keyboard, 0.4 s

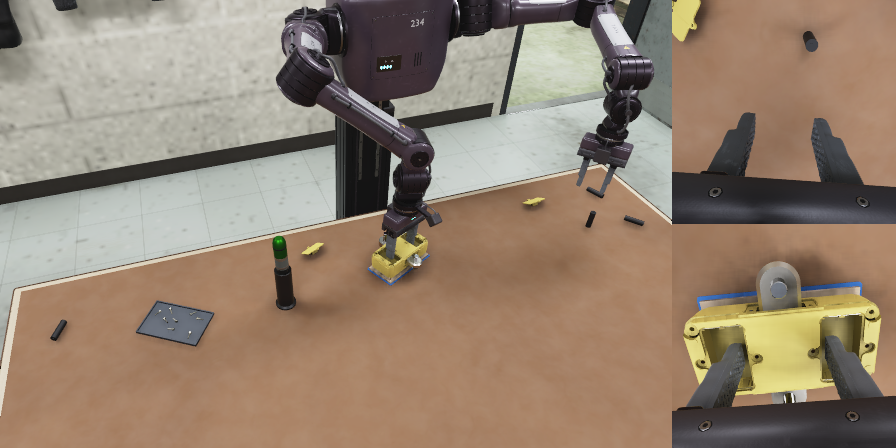R 153 923 990, -4 100 -1, -72 -4 -69, 66. L 638 817 1102, -8 99 -11, 84 1 -54, 46. Base. Camera 1736, -1 65 76, 100 1 0

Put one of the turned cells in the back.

R> a1 r12 L> d1 f2 s1 k1 e4 z4
